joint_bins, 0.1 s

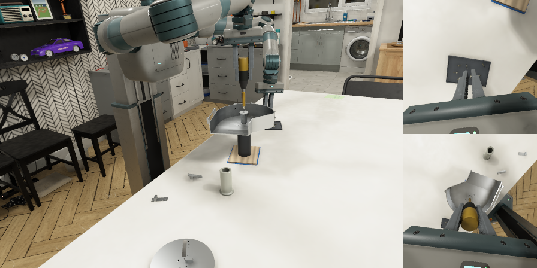R joints 97 22 -83 114 -81 96 -26, 501 -34 330, 0 1 -100, -89 -46 -1, 36. L joints 82 58 -111 120 -104 63 16, 473 286 59, -2 -11 -99, -75 -65 9, 10. Torso joints 742. Base. Camera 925 -927 563, -53 74 -42, 83 55 -8

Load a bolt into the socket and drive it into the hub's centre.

128 128 128 128 128 128 128 0 127 127 127 127 125 128 131 20 128 128 128 128
